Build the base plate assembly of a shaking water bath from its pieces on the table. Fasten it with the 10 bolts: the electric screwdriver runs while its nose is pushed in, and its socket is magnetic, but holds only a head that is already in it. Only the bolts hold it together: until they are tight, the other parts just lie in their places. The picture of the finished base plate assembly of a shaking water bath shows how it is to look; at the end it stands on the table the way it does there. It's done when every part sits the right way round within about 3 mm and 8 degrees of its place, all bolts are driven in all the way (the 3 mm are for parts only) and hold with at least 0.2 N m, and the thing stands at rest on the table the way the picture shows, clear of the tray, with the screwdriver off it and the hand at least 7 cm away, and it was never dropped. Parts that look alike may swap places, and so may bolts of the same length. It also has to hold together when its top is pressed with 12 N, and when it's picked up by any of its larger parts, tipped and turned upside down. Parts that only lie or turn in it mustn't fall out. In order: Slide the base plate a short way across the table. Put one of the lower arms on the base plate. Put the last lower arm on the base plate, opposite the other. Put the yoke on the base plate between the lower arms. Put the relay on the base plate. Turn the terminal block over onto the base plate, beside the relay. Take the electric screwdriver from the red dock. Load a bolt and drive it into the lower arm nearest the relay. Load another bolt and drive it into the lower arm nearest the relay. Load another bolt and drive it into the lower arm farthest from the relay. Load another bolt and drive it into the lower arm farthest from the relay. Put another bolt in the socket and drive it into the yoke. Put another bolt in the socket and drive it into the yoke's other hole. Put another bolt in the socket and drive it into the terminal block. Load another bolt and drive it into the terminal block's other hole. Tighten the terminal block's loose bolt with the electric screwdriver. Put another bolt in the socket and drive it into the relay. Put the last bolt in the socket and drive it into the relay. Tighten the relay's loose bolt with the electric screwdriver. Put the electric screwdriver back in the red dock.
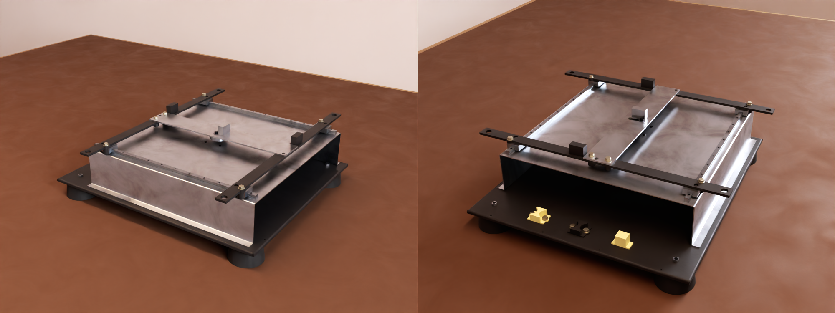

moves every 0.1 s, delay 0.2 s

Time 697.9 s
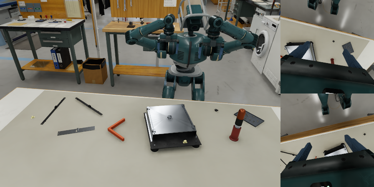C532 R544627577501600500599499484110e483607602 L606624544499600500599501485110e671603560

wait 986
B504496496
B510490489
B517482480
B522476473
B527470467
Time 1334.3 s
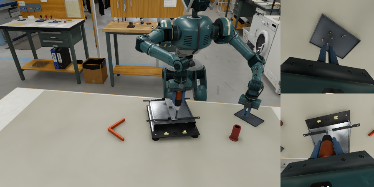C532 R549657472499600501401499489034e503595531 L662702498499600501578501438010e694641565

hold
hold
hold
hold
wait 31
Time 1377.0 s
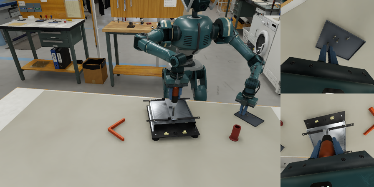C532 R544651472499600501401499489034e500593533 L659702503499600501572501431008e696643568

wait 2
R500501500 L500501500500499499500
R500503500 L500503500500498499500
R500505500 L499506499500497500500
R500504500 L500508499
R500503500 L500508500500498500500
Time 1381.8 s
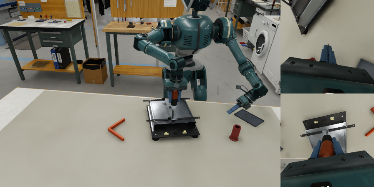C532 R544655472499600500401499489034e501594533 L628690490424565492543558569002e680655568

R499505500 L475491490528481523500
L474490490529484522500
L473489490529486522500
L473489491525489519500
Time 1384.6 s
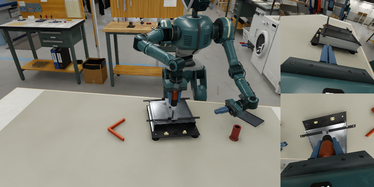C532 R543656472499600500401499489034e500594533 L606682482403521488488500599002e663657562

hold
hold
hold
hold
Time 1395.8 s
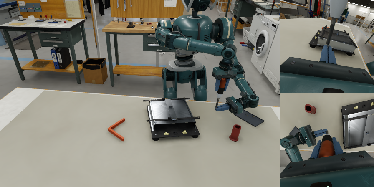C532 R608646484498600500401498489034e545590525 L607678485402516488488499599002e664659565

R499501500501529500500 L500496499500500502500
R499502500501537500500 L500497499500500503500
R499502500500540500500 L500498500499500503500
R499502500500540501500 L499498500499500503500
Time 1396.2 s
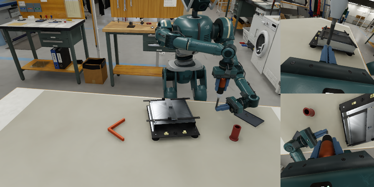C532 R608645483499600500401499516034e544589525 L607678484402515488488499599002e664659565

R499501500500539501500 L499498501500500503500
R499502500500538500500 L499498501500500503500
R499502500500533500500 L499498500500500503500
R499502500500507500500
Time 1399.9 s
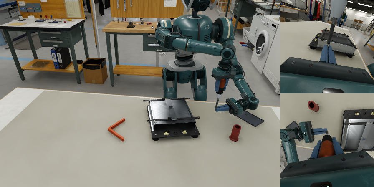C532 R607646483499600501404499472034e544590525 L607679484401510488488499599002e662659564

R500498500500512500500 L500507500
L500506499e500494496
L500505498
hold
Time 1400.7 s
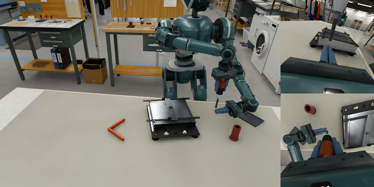C532 R607646483499600501401499489034e544590525 L607682484401510488488499599002e662657562

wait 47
L499498501500500499500
L498496501
L498495502500500498500
L499495502
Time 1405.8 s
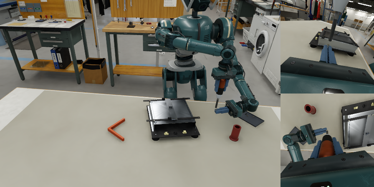C532 R607646483499600501401499489034e544590525 L606681484401511488488499599002e662658563

L499495501500500499500
L499496500
L499496499
L500497499
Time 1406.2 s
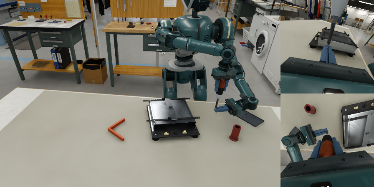C532 R607646483499600501401499489034e544590525 L606679484401512488488499599002e663659564

L501498501
L501498502
L500498501500500500500
L499498500
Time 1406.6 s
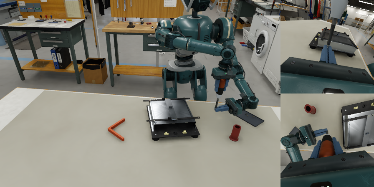C532 R607646484499600501401499489034e544590525 L606679484402513488488499599002e663659564

L499498499
L499497499
L500496500
R500500500500509500500 L500496500
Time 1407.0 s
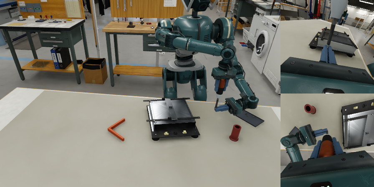C532 R607646483499600501401499489034e544589525 L606678484402513488488499599002e663659564

R500500500500524500500
R500501500500536500500 L500497500499500502500
R500502501500539501500 L499497500499500503500
R500502500500539501500 L499498500500500503500
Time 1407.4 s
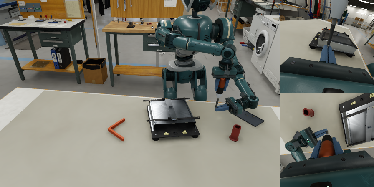C532 R607645483499600501402499518034e544589525 L606678484402513488488499599002e663659564

R500501500500539500500 L499498500500500503500
R499501500500539500500 L500498500499500504500
R500501500500538500500 L499499500499500504500
R500501500500517500500
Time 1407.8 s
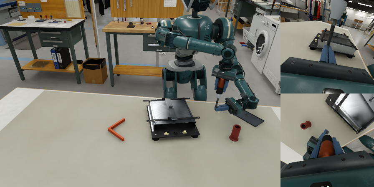C532 R607646483499600502421498562034e545588525 L606677484401510488488499599001e663659564

R501500500500487500500
R501500501500466499500
R501501501500459499500
R500501501500458499500
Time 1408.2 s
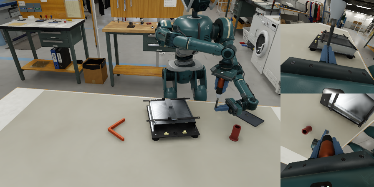C532 R607646483498600502422498563034e545588525 L606677484401507488488500599001e662659564

R501500501500457499500
R501500501500456499500
R501500501500456499500
R500500500501472499500
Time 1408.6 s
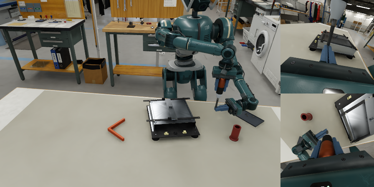C532 R607646483498600500400498506034e544589525 L606677484401507488488500599001e662659564

R500501500501495499500
R500501500501507499500
R501501501500506500500
hold
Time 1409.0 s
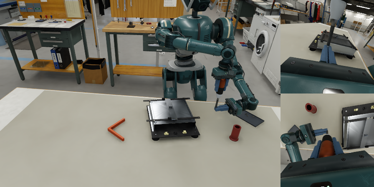C532 R607646483499600501401499487034e544590525 L606678484401507488488499599001e662659564

R500500500
R500500500
hold
hold
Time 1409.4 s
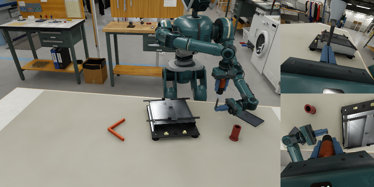C532 R607646483499600500401499489034e544590525 L606677484401507488488499599001e662659564

hold
hold
hold
hold
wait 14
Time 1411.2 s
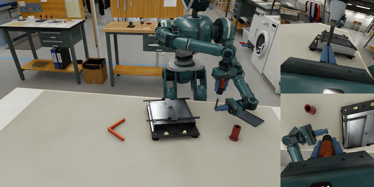C532 R607646483498600500401498489034e544590525 L606677484401507488488500599001e662659564

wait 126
L500500500
L500501500500500500514
L500501500500500500508
hold
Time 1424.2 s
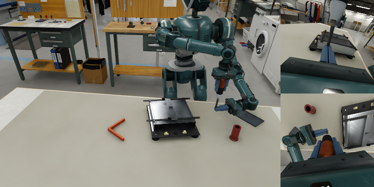C532 R607646483499600500401499489034e544590525 L606677484401507488488500599001e662659564

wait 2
R500497500
R498495500
R495492498 L502501501
R489490496 L506502502
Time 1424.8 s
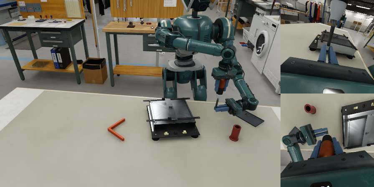C532 R607646483499600501401499489034e544590525 L606678484401507488488500599008e662658563

R479490492 L513503503497501498500
R468493489 L520504505492501494500
R458497483 L525504507484503489500
R452501480 L528506509477505484500
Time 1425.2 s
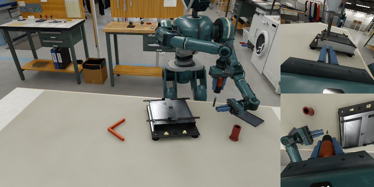C532 R599642480499600501401499489034e538588525 L610679485401510488489505599008e665659564

R448502478 L528507509471508480500
R446503478 L527509510468510478500
R446505477499500500500 L525509510467513477500
R448509477 L524508510468515477500
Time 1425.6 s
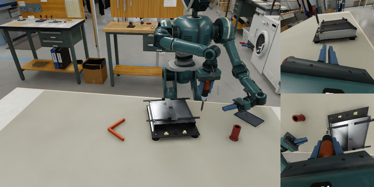C532 R581643473499600501401499489034e528589525 L620681488405528490502538592008e672659568

R451515477 L523508510469518477500
R455521478 L523508511470521477500
R462529482 L523507510472523477500
R471533487 L522506510474525478500
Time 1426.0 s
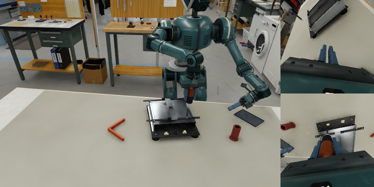C532 R557650462499600500401499489034e517594526 L632685493418557492543570557008e683657572

R482532494 L522506510476527478500
R492526498 L522506510477528478500
R498517500 L523507510479530478500
R500509501 L523508510482532478500
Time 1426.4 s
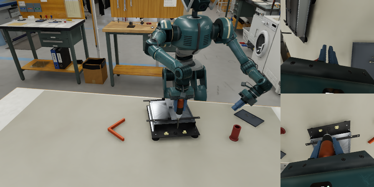C532 R548663459499600500401499489034e516600527 L641688497438578494578563508008e690653573

R501503500 L523507509484533479500
L524507510487535479500
L526509511489536479500
L527511511491536479500
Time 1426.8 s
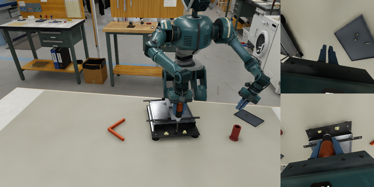C532 R548666459499600500401499489034e516602526 L651691501462593497584533457008e695649573

L527513510494535481500
L525515508497533482500
L520517507499527485500
L513517506500520490500
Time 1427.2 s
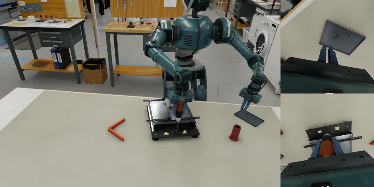C532 R549666459499600500401499489034e516602526 L662697505489599500557506418008e699645573

L507513504500511495500
L503507502500504497500
L501503501
L500501500500500500500
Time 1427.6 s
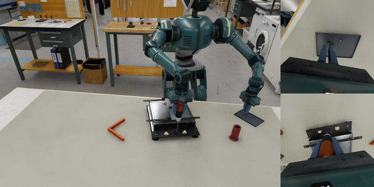C532 R549666459499600500401499489034e516602526 L666702506500600501540501408008e699645573

hold
hold
hold
hold
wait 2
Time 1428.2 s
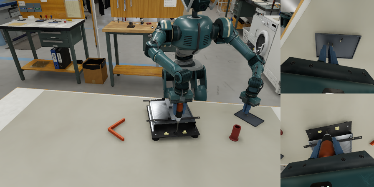C532 R549666459499600500401499489034e516602526 L666702506500600501540501408008e699645573

hold
hold
hold
hold
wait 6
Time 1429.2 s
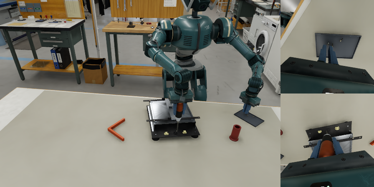C532 R549666459499600500401499489034e516602526 L666702506500600501540501408008e699645573

hold
hold
hold
hold
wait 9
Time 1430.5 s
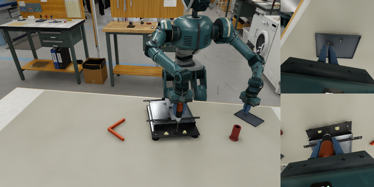C532 R549666459499600500401499489034e516602526 L666702506500600501540501408008e699645573

hold
hold
hold
hold
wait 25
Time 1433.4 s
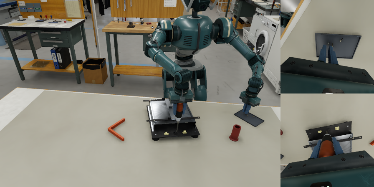C532 R549666459499600500401499489034e516602526 L666702506500600501540501408008e699645573

hold
hold
hold
hold
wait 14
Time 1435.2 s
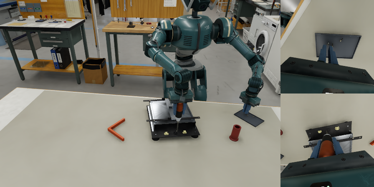C532 R549666459499600500401499489034e516602526 L666702506500600501540501408008e699645573

hold
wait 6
R500499501
R501501501 L500502500500499500500
R501504500 L500504500500498500500
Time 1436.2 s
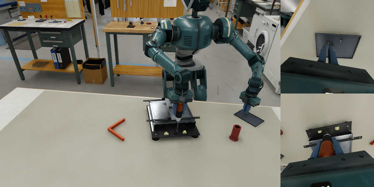C532 R549666459499600500401499489034e516602526 L666702506500600501540501408008e699645573

R502506500 L500506500500497500500
R501506501 L500507500500497500500
R500504500 L499507500
R499503499 L500506500500499500500
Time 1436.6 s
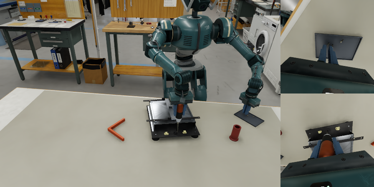C532 R549668459499600500401499489034e517603526 L666704506500600501544501410008e699645573

R500502499 L500504500
R501502500 L501503501
R501501501
R500501501
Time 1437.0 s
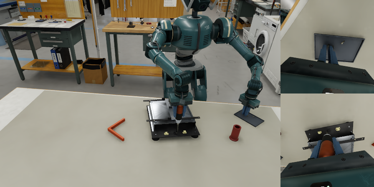C532 R549669459499600500401499489034e517604526 L666706506500600501544501410008e698646573

hold
hold
L500500500500500500492
hold
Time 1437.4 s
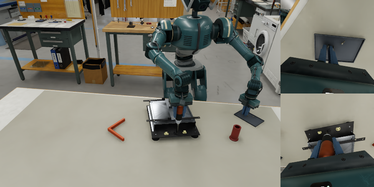C532 R549670459499600500401499489034e517604526 L666706506500600501544501410008e698646574

hold
hold
hold
hold
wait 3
